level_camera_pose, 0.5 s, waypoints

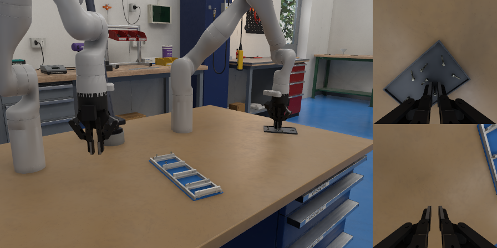R -243 278 797, 0 100 0, 100 0 4, 14. L 434 379 1412, 0 100 0, -60 0 80, 8. Camera 408, 0 26 96, 100 -1 0
R439569449500600500600500504014 L608595603500600500440500580008

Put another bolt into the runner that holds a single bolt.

L608595603500600500440500580005
